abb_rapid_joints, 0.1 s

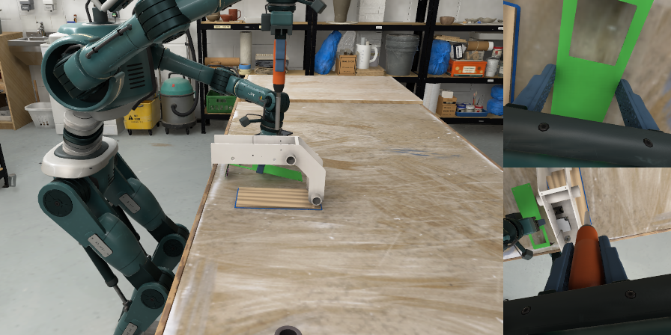R joints 121 31 -99 70 -66 106 41, 516 -195 391, -1 1 -100, 0 -100 -1, 29. L joints 67 12 -78 70 -102 96 -123, 471 34 41, -23 -1 -97, 0 100 -1, 73. Torso joints 355. Base. Camera 487 -1218 560, -3 92 -39, 100 4 0
T_ROB_R: MoveAbsJ [120.9,30.7,-98.5,70.0,-66.3,105.8,41.0], vmax, fine, tool0;
T_ROB_R: g_MoveTo 29.0;
T_ROB_L: MoveAbsJ [67.4,11.8,-77.6,70.2,-102.2,96.3,-123.3], vmax, fine, tool0;
T_ROB_L: g_MoveTo 72.9;
Set_torso [354.6];
Set_base [0.0,0.0,0.0];

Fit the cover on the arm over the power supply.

T_ROB_R: MoveAbsJ [120.8,31.5,-98.6,70.4,-66.6,105.7,40.5], vmax, fine, tool0;
T_ROB_R: g_MoveTo 0.3;
T_ROB_L: MoveAbsJ [67.7,12.0,-77.4,70.6,-101.9,96.6,-123.0], vmax, fine, tool0;
T_ROB_L: g_MoveTo 63.4;
Set_base [0.0,-0.1,0.0];
